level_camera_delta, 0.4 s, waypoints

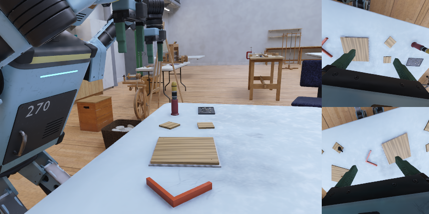R -80 0 694, 0 100 0, 31 1 95, 110. L -23 50 1016, 1 100 0, 31 0 95, 110. Base. Camera 385, -1 24 97, 100 4 0

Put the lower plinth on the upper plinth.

R504502496500500500500 L504501496500500500500 B564469500
